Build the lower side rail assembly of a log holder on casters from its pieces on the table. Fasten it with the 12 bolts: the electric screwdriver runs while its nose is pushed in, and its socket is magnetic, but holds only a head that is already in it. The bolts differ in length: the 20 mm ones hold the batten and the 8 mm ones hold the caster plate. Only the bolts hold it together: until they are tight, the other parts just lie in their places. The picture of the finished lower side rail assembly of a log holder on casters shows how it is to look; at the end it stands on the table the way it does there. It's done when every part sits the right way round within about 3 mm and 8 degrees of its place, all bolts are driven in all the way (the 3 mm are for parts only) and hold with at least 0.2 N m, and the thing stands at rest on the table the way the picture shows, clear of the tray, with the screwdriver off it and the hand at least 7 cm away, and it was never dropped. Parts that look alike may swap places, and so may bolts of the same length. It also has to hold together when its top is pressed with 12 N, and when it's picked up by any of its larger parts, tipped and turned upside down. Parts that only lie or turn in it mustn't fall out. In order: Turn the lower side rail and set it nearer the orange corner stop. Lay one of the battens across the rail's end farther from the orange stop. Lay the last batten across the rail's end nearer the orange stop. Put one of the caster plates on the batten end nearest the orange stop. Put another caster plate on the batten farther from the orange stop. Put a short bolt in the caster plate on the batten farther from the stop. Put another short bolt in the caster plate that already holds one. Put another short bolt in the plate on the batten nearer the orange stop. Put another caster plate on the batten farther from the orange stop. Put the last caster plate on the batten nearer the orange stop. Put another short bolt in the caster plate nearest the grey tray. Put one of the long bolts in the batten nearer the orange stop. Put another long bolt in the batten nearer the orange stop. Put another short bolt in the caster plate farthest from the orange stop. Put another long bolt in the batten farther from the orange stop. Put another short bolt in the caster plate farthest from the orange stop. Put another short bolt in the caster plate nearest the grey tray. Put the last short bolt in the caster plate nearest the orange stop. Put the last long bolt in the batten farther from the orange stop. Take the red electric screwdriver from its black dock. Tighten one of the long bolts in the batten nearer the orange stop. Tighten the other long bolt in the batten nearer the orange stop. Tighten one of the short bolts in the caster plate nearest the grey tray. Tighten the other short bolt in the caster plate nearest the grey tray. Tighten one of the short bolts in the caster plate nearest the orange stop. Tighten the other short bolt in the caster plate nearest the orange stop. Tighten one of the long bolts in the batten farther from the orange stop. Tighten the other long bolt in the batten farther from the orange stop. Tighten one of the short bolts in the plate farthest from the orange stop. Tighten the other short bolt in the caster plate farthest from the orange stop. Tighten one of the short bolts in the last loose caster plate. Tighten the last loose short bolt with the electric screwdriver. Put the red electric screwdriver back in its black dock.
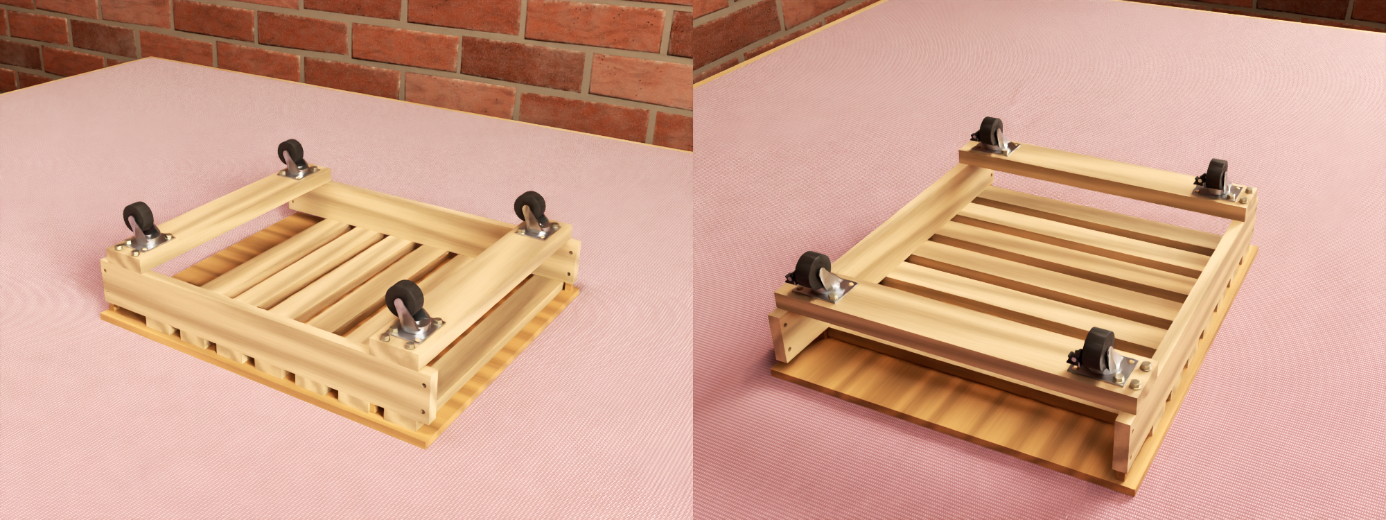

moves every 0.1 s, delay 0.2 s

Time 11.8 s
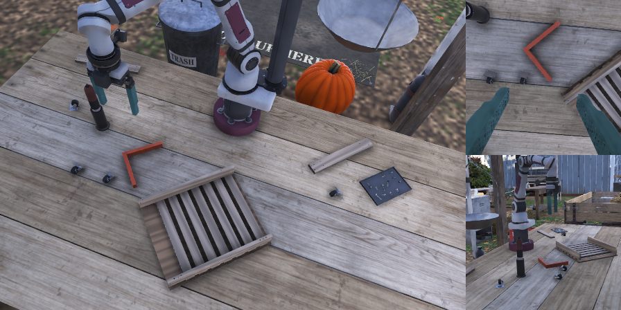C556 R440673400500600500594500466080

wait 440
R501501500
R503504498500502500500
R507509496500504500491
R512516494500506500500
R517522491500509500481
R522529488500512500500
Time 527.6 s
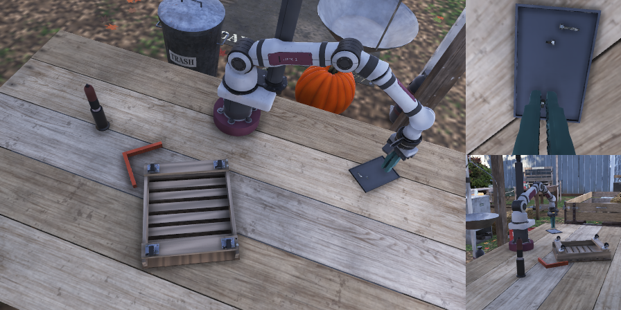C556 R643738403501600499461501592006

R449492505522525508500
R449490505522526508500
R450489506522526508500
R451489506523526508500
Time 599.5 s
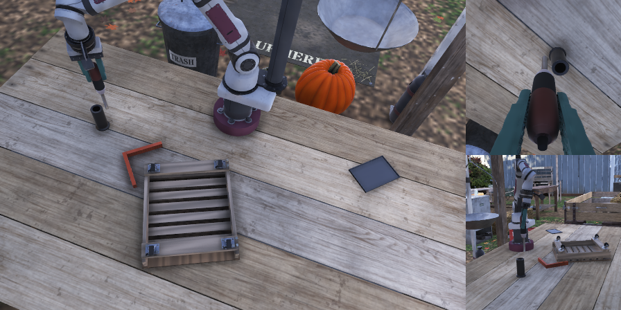C556 R416686437495599517404500472030

R548503479500489498500
R550503479500489498500
R551502478500489497500
R550502478500488498500
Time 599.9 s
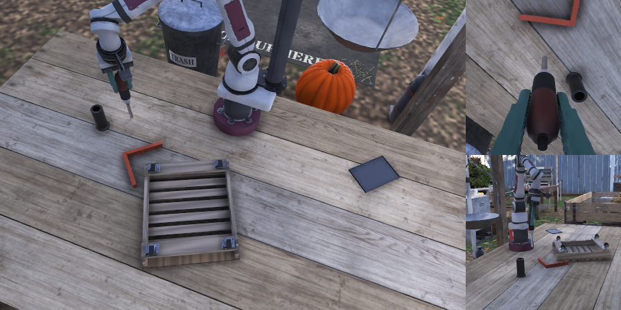C556 R436686429494598516410502456030

R549502479499488498500
R549503479499489498500
R549503478500489499500
R549503478499488499500
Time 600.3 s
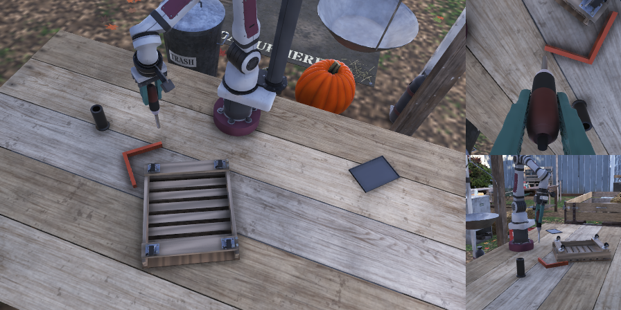C556 R458687420492598516420503441030

R548503478499488498500
R547503479499489499500
R547503480499489499500
R547503479498489499500
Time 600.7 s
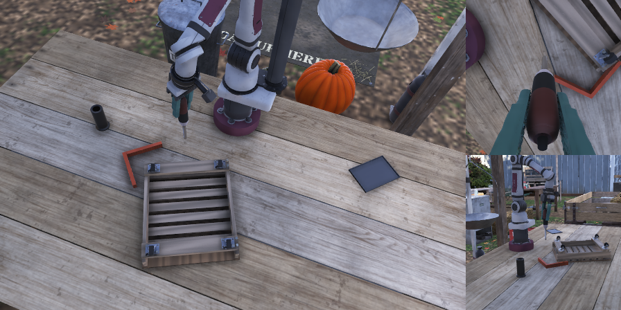C556 R480689411489598514431502427030

R545503478498489499500
R539503481499491499500
R531502486499493499500
R521501490499495499500
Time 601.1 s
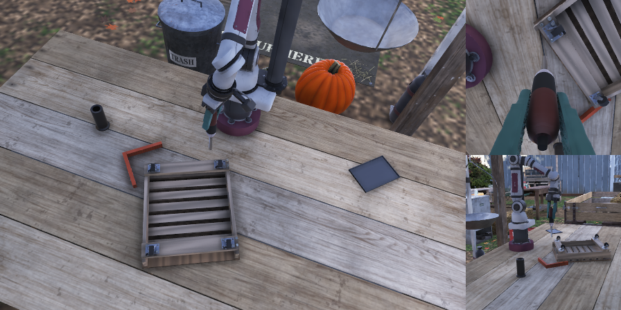C556 R500690403485598511445500417030

R513501494499497499500
R507501497
R503500499500499499500
hold
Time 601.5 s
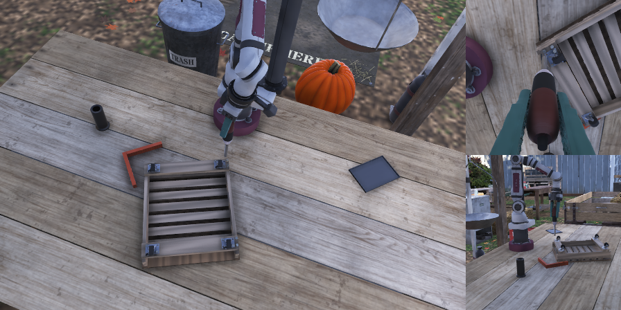C556 R510691399484598508452500413030

hold
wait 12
R500502500
R500506500
R500508500
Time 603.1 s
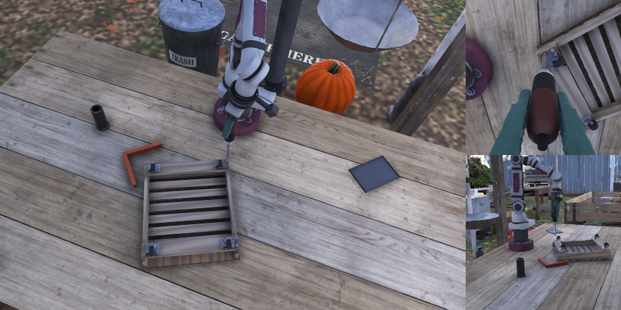C556 R511691399485599508452500412030

R500508500
R500506500
R500504500
R500503500
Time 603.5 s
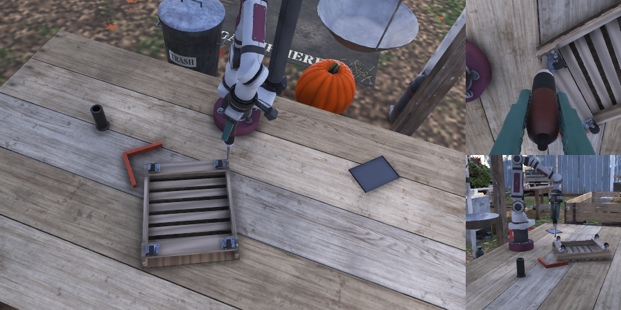C556 R511694399485599508452500412030

R500503501
R500504501
R500504501
R500505501
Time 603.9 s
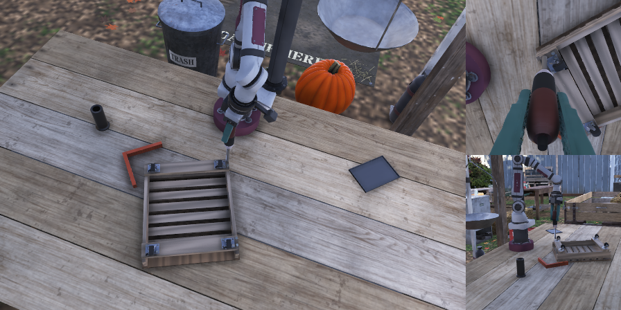C556 R511696399485599508452500412030

R499505500
hold
R500503501
hold
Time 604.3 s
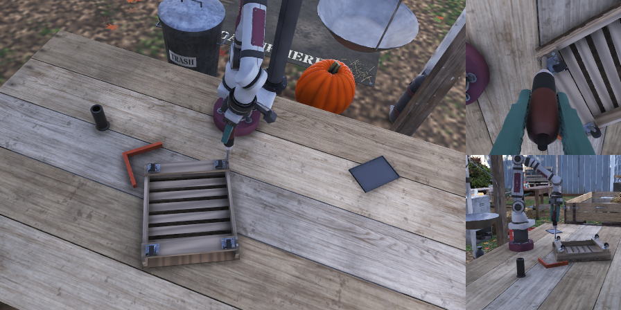C556 R510697399485599508452500412030

hold
hold
hold
hold
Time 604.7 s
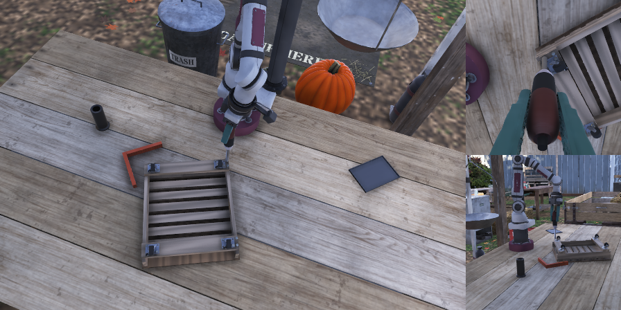C556 R510697399485599508452500412030

hold
R500504500
hold
R500503501
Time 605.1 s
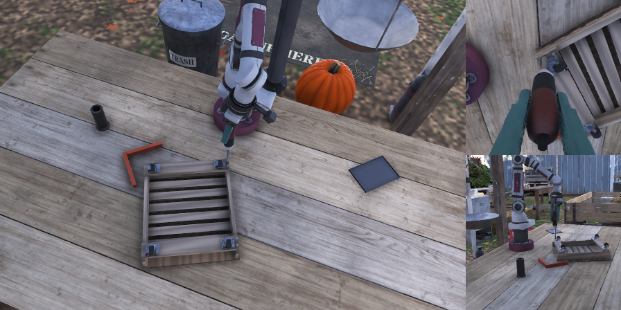C556 R510697399485599508452500412030

hold
hold
hold
hold
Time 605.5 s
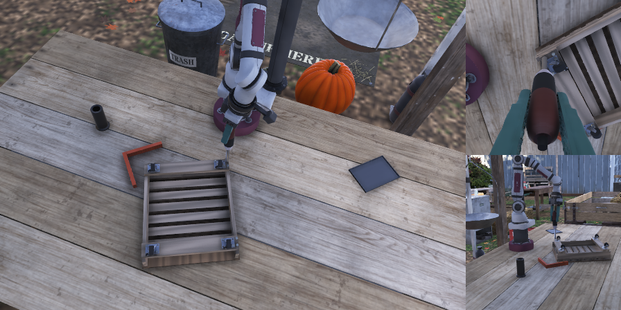C556 R510697399485599508452500412030

R500504501
hold
R499503500
hold
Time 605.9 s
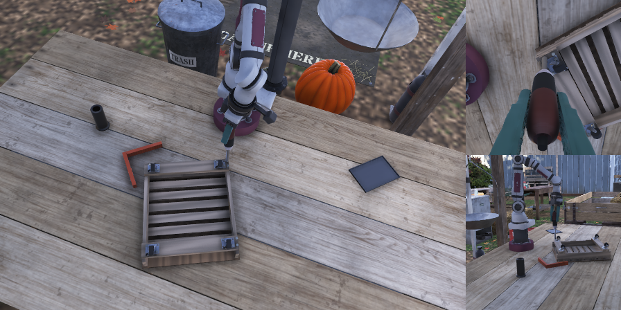C556 R510698399485599508452500412030

hold
R500503501
hold
hold
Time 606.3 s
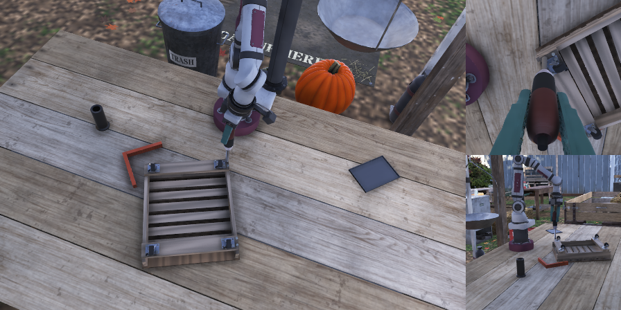C556 R510698399486599508452500412030

R500504501
hold
hold
hold
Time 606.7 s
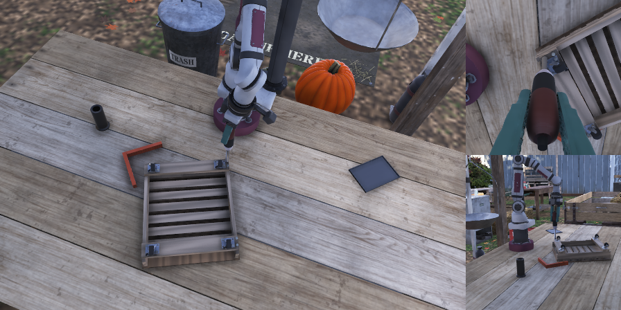C556 R510698399485599508452500412030

R500504501
hold
hold
hold
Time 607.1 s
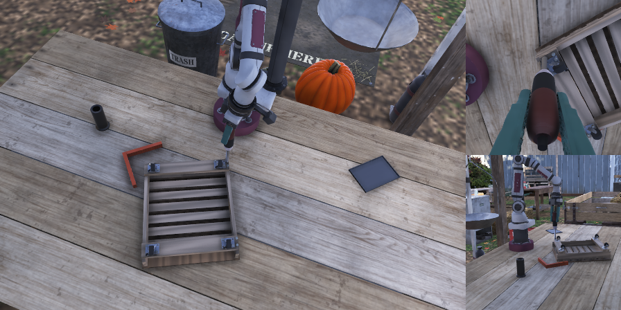C556 R510698399485599508452500412030

hold
hold
R499504501
hold
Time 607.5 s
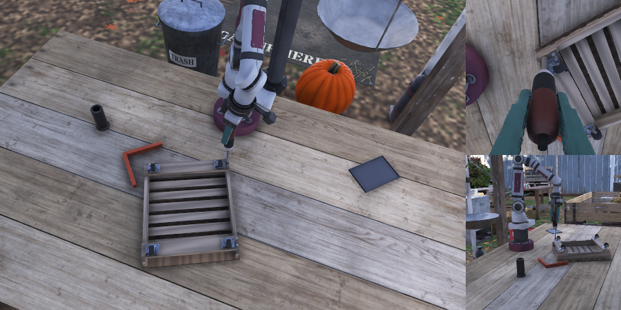C556 R510698399485599508452500412030

hold
R500503501
hold
hold
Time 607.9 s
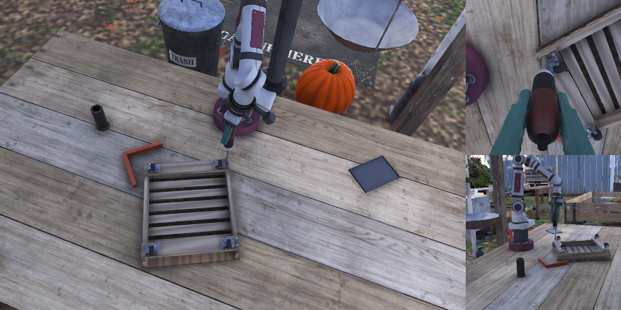C556 R510698399486599508452500412030

R500504500
hold
R500503501
hold
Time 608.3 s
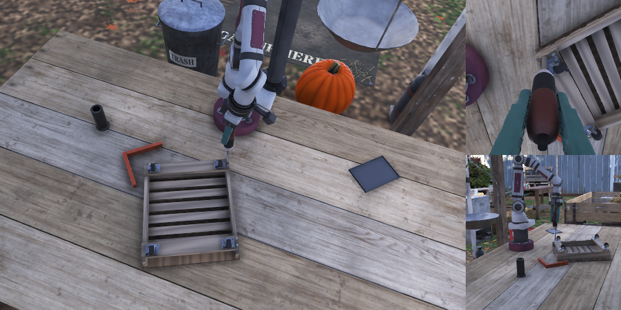C556 R510699399485599508452500412030

R500504501
hold
hold
hold
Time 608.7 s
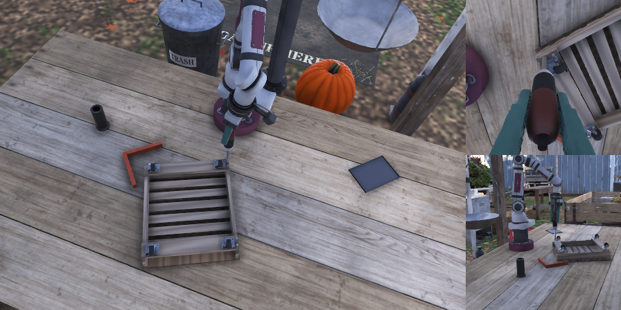C556 R510699399485599508452500412030

hold
hold
hold
hold
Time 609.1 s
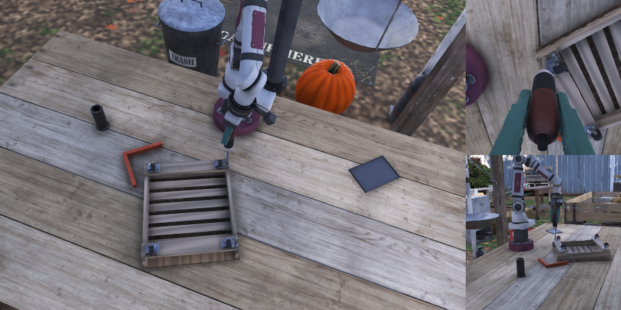C556 R510699399485599508452500412030

hold
hold
hold
hold
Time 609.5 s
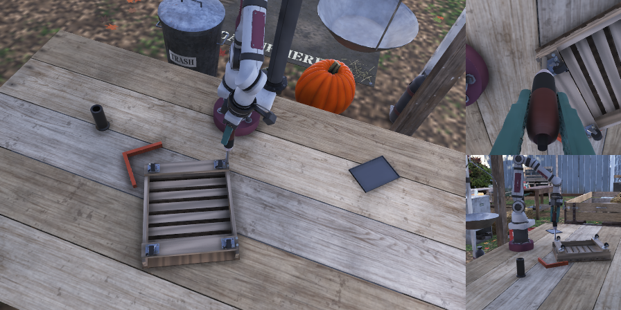C556 R510699399485599508452500412030

hold
hold
hold
hold
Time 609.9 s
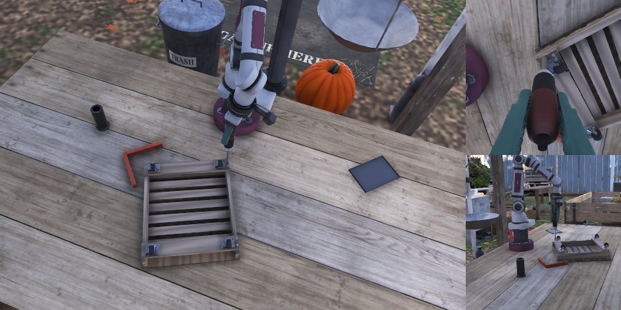C556 R510699399485599508452500412030

hold
hold
hold
hold
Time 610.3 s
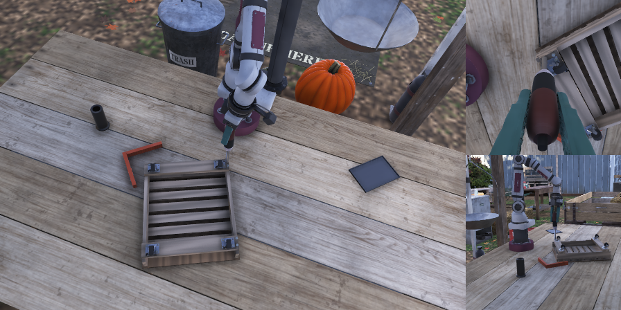C556 R510699399485599508452500412030

hold
hold
hold
hold
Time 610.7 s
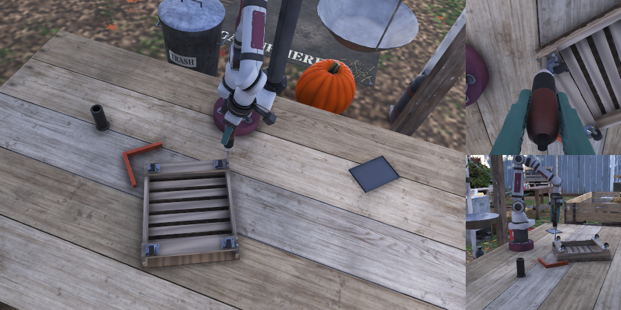C556 R510699399485599508452500412030

hold
hold
hold
hold
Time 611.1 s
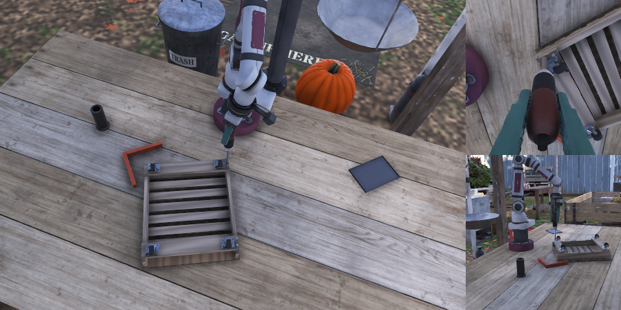C556 R510699399485599508452500412030

hold
hold
hold
hold
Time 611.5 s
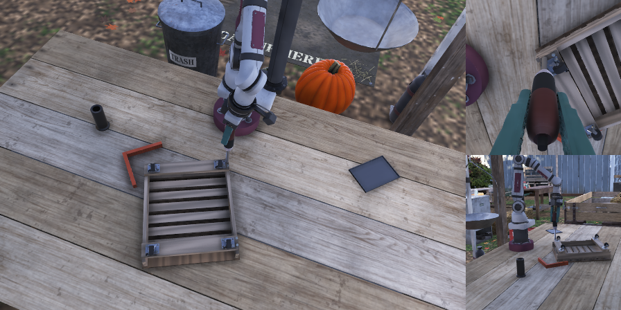C556 R510699399485599508452500412030

hold
hold
hold
hold
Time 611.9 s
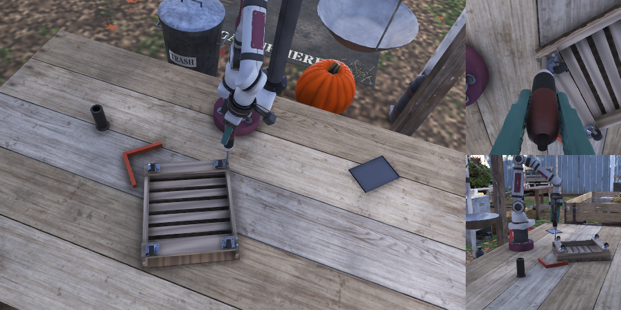C556 R510699399485599508452500412030

R500502500
R500501500
R500498500500499500500
R500493499500498500500
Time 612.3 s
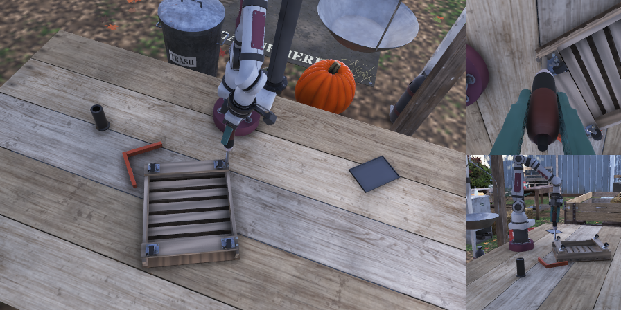C556 R510699399485599508452500412030

R500490496500493500500
R500486493500488500500
R500486492500485500500
R500489491500483501500
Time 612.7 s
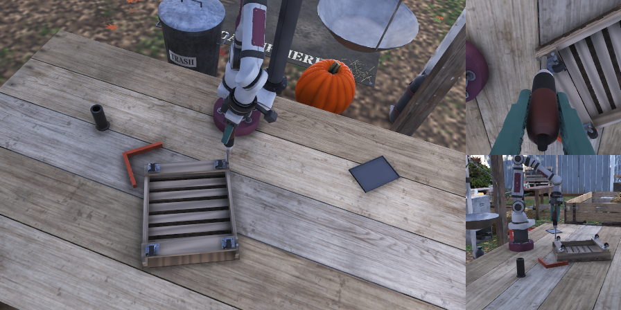C556 R510696398485599507457500410030

R501493492500485501500
R501496494500489500500
R500498496500493500500
hold
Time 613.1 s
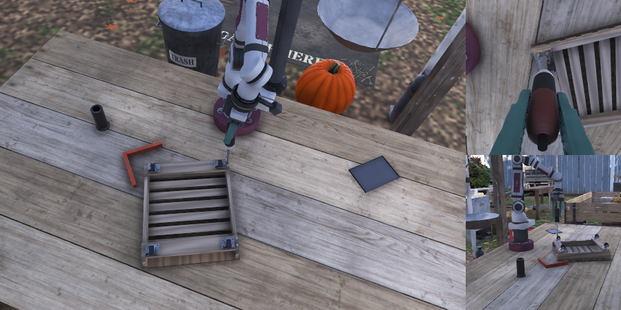C556 R511691394482598504479500402030

hold
hold
hold
hold
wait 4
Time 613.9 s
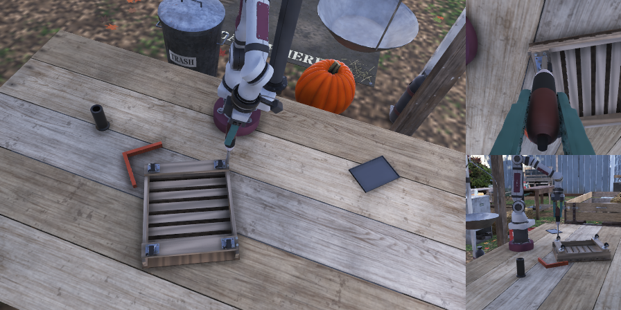C556 R511691393482598503485500401030

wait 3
R500501500
R501504500
R501507500
R501507500
R501506500
R501505500
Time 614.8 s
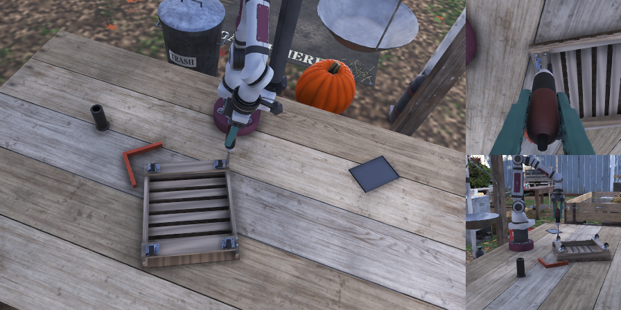C556 R511693393482598503485500401030

R501504500
R500503500
R499503500
R500503500
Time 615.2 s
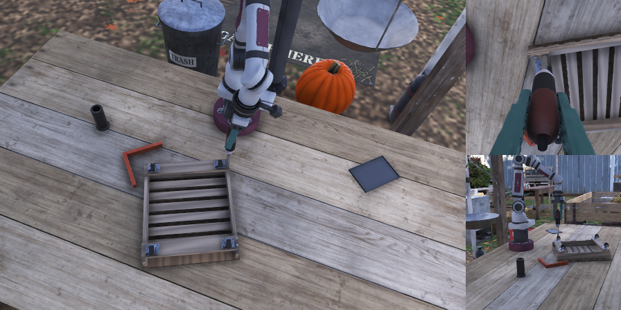C556 R511696393482598503485500401030

R500504501
R500504501
R500504501
hold
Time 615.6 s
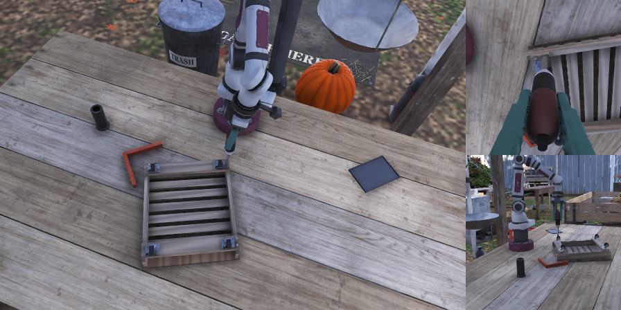C556 R511697393482598502485500401030

hold
R499503501
hold
hold
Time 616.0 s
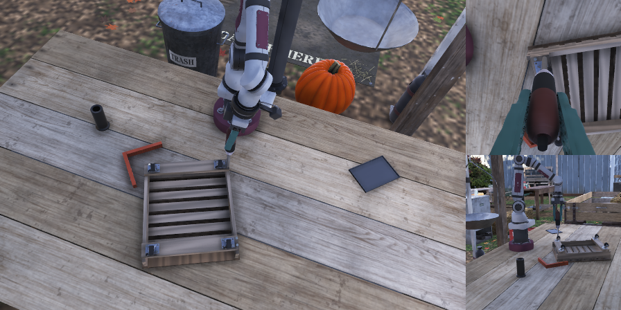C556 R511697393482598502485500401030

hold
hold
R500503501
R500504501
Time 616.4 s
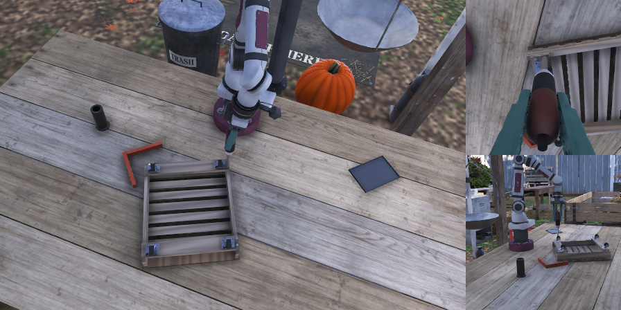C556 R511697394482598502485500401030

hold
hold
hold
hold
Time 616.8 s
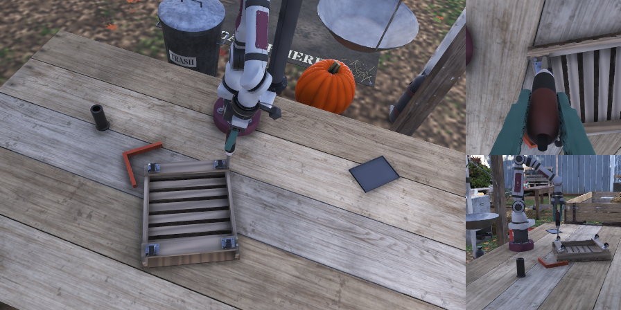C556 R511697394482598502485499401030

hold
R499504501
hold
hold
